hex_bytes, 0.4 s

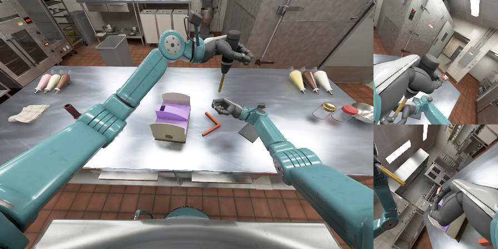R 119 394 395, -87 -17 -46, -47 -2 88, 0, tips 19 41 106, 19 53 107, 6 45 65. L 177 166 374, 86 24 -44, -46 3 -89, 0, tips 15 -43 122, 21 -47 124, 5 -41 122. Base. Head 1 52. Camera 607, 0 79 62, 100 0 0

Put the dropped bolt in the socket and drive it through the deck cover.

800800800800800800FEC8008008008008008008008008006557C98718E77F87D1FFF80D7F57F5800800800800800800800800800800800
